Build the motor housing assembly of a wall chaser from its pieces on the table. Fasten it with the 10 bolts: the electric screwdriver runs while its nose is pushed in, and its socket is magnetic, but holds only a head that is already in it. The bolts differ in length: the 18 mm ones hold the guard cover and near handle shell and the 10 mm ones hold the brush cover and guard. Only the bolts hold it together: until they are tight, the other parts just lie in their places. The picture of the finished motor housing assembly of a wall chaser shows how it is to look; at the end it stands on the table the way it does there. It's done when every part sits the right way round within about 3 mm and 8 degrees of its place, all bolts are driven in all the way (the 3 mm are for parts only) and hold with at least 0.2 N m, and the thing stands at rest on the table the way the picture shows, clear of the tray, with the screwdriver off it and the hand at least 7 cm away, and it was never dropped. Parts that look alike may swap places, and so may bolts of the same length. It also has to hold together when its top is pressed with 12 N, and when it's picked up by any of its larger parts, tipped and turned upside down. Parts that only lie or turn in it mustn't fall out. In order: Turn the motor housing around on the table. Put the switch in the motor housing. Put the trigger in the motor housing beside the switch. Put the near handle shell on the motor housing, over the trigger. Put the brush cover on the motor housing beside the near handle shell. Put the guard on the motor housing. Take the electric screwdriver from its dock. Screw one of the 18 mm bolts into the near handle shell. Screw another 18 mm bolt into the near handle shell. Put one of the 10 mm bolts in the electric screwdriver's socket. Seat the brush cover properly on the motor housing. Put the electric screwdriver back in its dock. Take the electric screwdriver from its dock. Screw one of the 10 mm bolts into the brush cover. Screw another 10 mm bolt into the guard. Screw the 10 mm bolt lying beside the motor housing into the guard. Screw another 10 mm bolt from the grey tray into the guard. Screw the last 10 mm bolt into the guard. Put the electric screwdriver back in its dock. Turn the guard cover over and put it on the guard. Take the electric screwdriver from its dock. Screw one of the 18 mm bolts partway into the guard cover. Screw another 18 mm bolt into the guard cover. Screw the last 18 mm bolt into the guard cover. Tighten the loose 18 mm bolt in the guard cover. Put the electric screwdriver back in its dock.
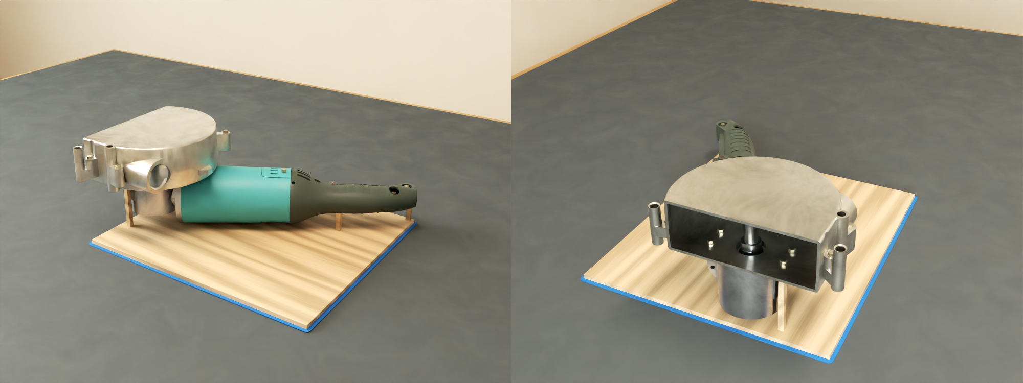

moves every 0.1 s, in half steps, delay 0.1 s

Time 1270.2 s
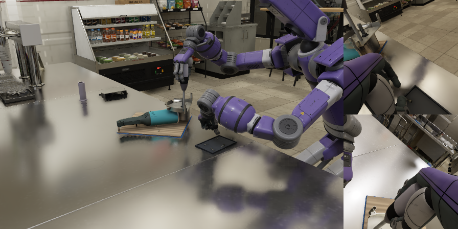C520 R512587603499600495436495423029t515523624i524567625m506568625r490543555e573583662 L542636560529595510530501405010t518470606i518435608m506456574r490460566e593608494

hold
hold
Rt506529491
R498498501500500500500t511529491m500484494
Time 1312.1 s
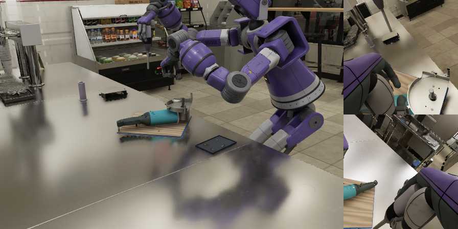C520 R465549663499600495437495422029t515523625i524567625m506567625r490543555e520556713 L499587600518598512560499420008t517469607i518437607m507456575r490460566e553580541

B520465501
B519466501
B519468500
B518469500
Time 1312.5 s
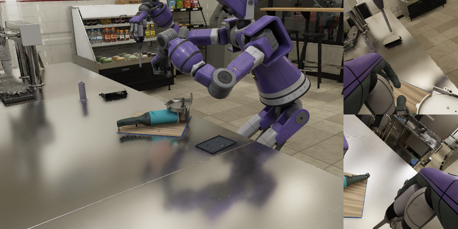C520 R456549675499600495437495422029t515523624i524567625m506567625r490543555e512556723 L490587612518598512561499420008t517469607i518437607m507456575r490460566e545580552

B517471501
B515473501
B514476501
B512478500
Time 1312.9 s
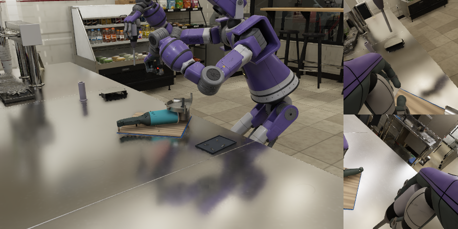C520 R447549687499600495438495422029t515523624i524567625m506567625r490543555e502556735 L481587624518598512561499421008t517469607i518437607m507456575r490460566e537580563

B511481500
B509483500
B508486501
B506490501
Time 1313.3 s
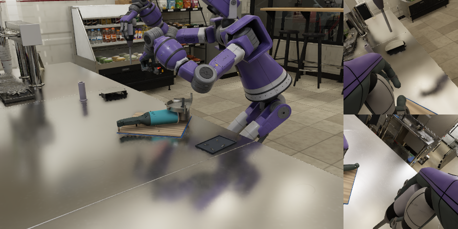C520 R440549695499600495438495422029t515523624i524567625m506567625r490543555e495556744 L474587632518598512561499421008t517469607i518437607m507456575r490460566e530580573

B504494500
B502497500
hold
hold
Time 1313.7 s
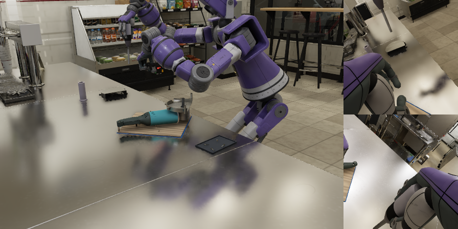C520 R438549697499600495438495422029t515523624i524567625m506567625r490543555e494556745 L472587634518598512561499421008t517469607i518437607m507456575r490460566e528580574

hold
hold
hold
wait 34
L501500497500502500500
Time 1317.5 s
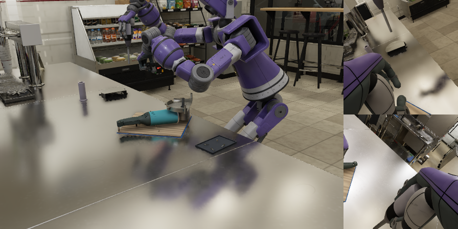C520 R438549697499600495438495422029t515523624i524567625m506567625r490543555e494556745 L473587634518598512561499421008t517469607i518437607m507456575r490460566e528580574

L501504491500514500500
L504508482499530498500
L507512472497546499500
L508516463497558499500
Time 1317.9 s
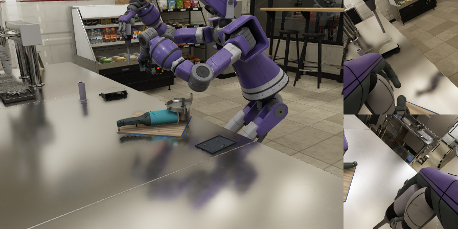C520 R438549697499600495438495422029t515523625i524567625m506567625r490543555e494556745 L473588631520598509548499412008t517469607i518437607m507456575r490460566e528580574

L509518461497564499500e483468500
L510518462495564498500e484450491
L508518459495564498500e483446494
L508520459497564499500e481450501
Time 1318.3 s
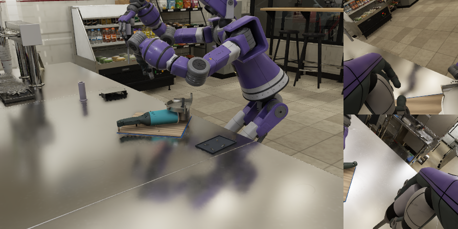C520 R438549697499600495438495422029t515523624i524567625m506567625r490543555e494556745 L475592622522597496502496400008t517469607i518437607m507456575r490460566e525573574

L508520459497564499500e482452504
L508520459495564498500e482454509
L509520461495564498500e481456511
L507518461497564499500e484458510
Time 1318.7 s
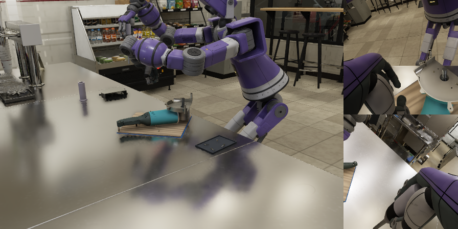C520 R438549697499600495438496422029t515523624i524567625m506567625r490543555e494556745 L477597612518597483450494413008t517469607i518437607m507456575r490460566e520561576

L508518459497564499500e488456509
L510518458497566499500e491452505
L510520458497566499500e493454505
L511522460495564498500e496468501
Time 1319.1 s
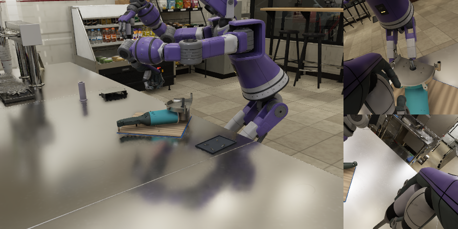C520 R438549697499600495438496422029t515523625i524567625m506567625r490543555e494556745 L479602602508596475415493447008t517469607i518437607m507456575r490460566e518551577

L512522457495564498500e501472497
L514522457497564499500e507470491
L512520457497566499500e509458490
L513528459497564497500e510462492
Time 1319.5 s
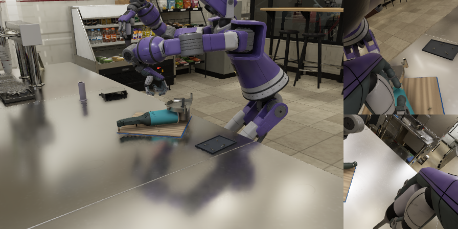C520 R438549697499600495438495422029t515523624i524567625m506567625r490543555e494556745 L481607593495596471400493493008t517469607i518437607m507456575r490460566e519544575

L510546458497562497500
L508566463497552499500e510510486
Rm500488496 L508594476497532499500
L502596489500514500500
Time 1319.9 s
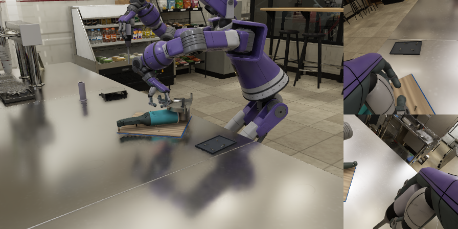C520 R438549697499600495438496422029t515523624i524567625m506567625r490543555e494557745 L483621585486595473405495531008t517469607i518437607m507456575r490460566e521546573

L499582498
Rm500487495 L501562502e490530514
L499530503
L500510500
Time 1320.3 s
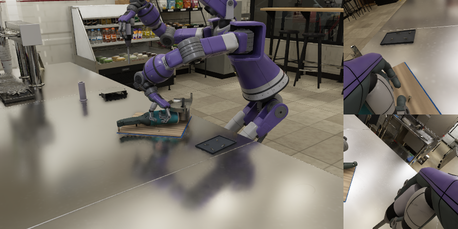C520 R438549697499600495438495422029t515523624i524567625m506568625r490543555e494556745 L483634585486595473406495533008t517469607i518437607m507456575r490460566e519552575

hold
hold
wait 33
L500504500
L499518496
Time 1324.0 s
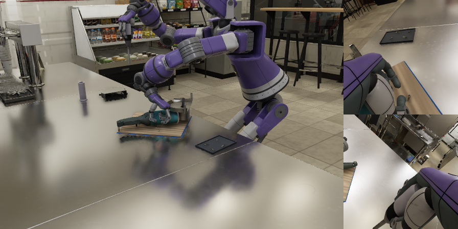C520 R438549697499600495438495422029t515523624i524567625m506568625r490543555e494556745 L483635585486596474406495533008t517469607i518437607m507456575r490460566e519553575

L497538492495498504500
L499544496
L501532502
L499518504
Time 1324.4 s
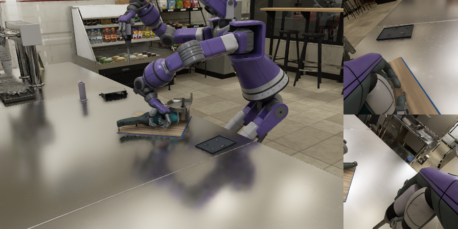C520 R438549697499600495438496422029t515523624i524567625m506568625r490543555e494556745 L482641583485595473405494532008t518469607i518437607m507456575r490460566e518557576

L499514504
Lt498501500
L498508505
Lt497501499
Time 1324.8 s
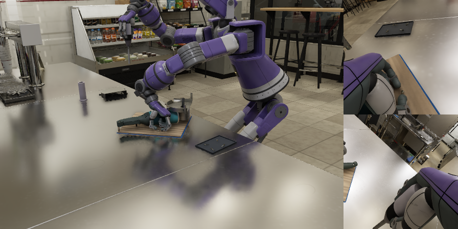C520 R439549697499600495438495422029t515523624i524567625m506568625r490543555e494556745 L482643583484595473405493531008t519469607i518437607m507456575r490460566e519557576

hold
L498506507
Lt497501500
hold
Lt496501501
hold
hold
Lt496501500
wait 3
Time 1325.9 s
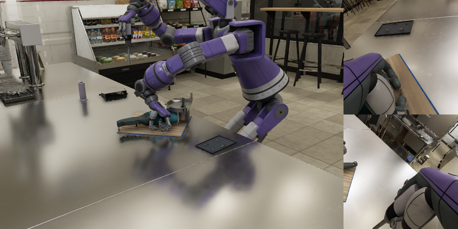C520 R439549697499600495438495422029t515523624i524567625m506568625r490543555e494556745 L482643582483595474405492531008t517470606i518437607m507456575r490460566e519557576

hold
hold
hold
Lt497500499
L498506511
hold
L498506513
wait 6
Lt496501500
Le502536506
hold
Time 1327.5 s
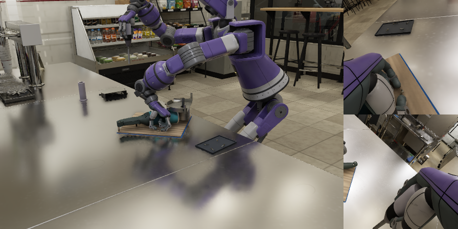C520 R439549697499600495438495422029t515523624i524567625m506568625r490543555e494556745 L482643583483595474405492531008t518469606i518437607m507456575r490460566e519558576

Lt498499500i500503500
L498504511t499497500i500504500
Lt499497500i500505500
Lt499497500i501505500
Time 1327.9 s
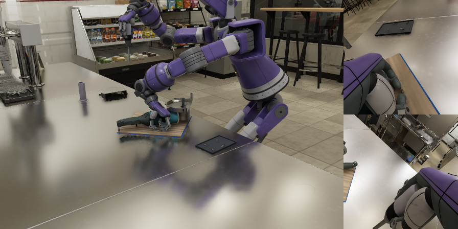C520 R439549697499600495438495422029t515523624i524567625m506568625r490543555e494556745 L482643583483595474405492531003t519466606i518440608m507456575r490460566e521561575

Li500505500
Lt498498500i501505500
Lt497498500i500505500
Lt497498500i500504500
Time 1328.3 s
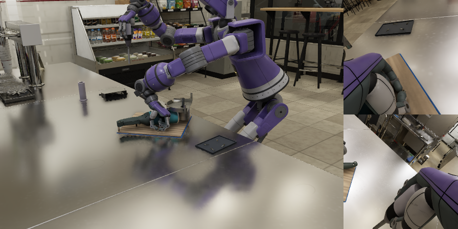C520 R439549697499600495438495422029t515523624i524567625m506568625r490543555e494556745 L482643583483595474405492531000t520463606i519446608m507456575r490460566e521561575

L499504509t497498500i500503500
Lt497497500
Lt497496500
Lt497496500
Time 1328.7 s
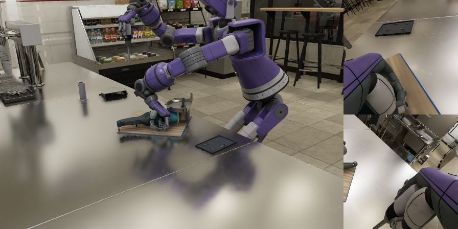C520 R438549697499600495438495422029t515523624i524567625m506568625r490543555e494556745 L482643583484595474405492531000t520460607i519448608m507456575r490460566e520561575

Lt498497498i501504498m500500499r500500499
Lt499493495i502508495m500500497r500500497
Lt499489492i503512492
Lt499488492i502512491m500500497r500500497
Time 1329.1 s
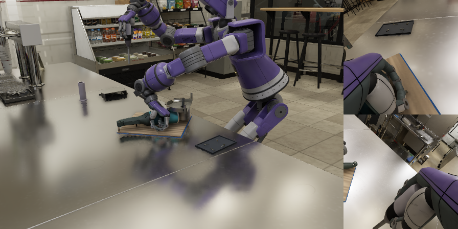C520 R439549697499600495438495422029t515523624i524567625m506568625r490543555e494556745 L482643583484595474405492531000t521459606i521449608m507456573r490460564e520561575

Lm500500497r500500497
Lm500500497r500500497
Lm500500497r500500497
Lm500500497r500499497e521568499
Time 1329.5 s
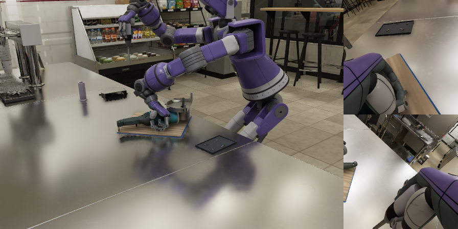C520 R439549697499600495438495422029t515523624i524567625m506568625r490543555e494556745 L482643583484595474405492531000t520459606i519449608m507456569r490460560e520561575

Lm500500497r500499497
Lm500500497
Lm500500497r500499498
hold
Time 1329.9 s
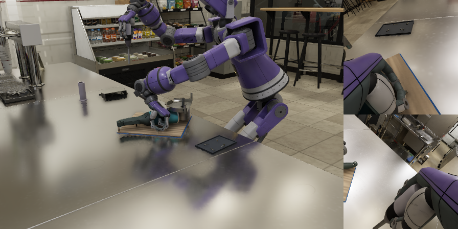C520 R439549697499600495438495422029t515523624i524567625m506568625r490543555e494556745 L482643583484595473405493531000t521459606i519449608m507456565r490458557e524569574

Lm500499498r500499499
hold
hold
Lr500499500
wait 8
Rm500486494 L499502509
L499500509t499489493i503512492e489494510
Lt498494495i501506495m500500502r500501502
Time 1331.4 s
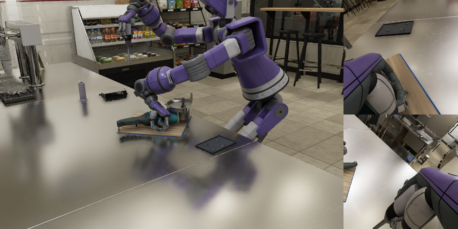C520 R438549697499600495438495422029t515523624i524567625m506567625r490543555e494556745 L482643583484595473405493531000t521459606i519449608m507455563r490456556e524569574

Rm500487495 Lt497502498i500497498m499501507r500501505
Lt497507500i499491500m500503508r500503508
Lt497509502m500501508r500501506
Lt496510502r500501505
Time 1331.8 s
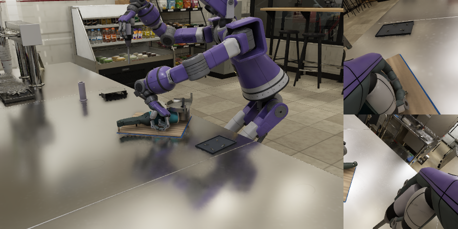C520 R439549697499600495438495422029t515523624i524567625m506567625r490543555e494556745 L482643583484595473405493531000t520461605i518443607m507457570r490459563e523568574

Lt496508501
Lt495507500m499499502
Lt495506500
Lt495505499m500500501
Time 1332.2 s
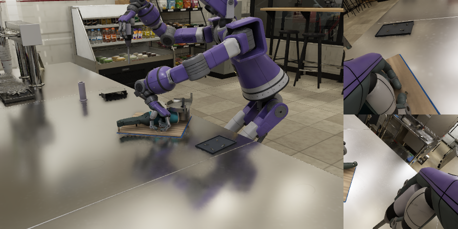C520 R439549697499600495438496422029t515523624i524567625m506567625r490543555e494556745 L482643583484595473405493531005t519467606i518439608m506456574r490459566e523568574

Lt495504499
hold
Lt495503500
Lt495503500
Lt495502499
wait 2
Lt495504500
Lt495505500
Lt495505500
Lt496505500
Lt496506500
